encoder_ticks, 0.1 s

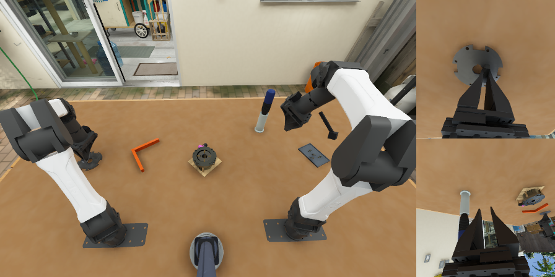R joints -12 1 91 74 64 -60, 371 -324 942, 31 39 -87, -78 63 0, 21. L joints -32 33 85 62 90 -48, 364 530 780, 0 0 -100, 27 96 0, 10. Camera -82 -2 1403, 66 -2 -75, -3 -100 0
1912,2056,3079,2892,2772,1369,21,1682,2423,3016,2750,3073,1506,10

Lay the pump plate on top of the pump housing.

1912,2056,3079,2892,2772,1369,21,1702,2408,3016,2771,3073,1549,0
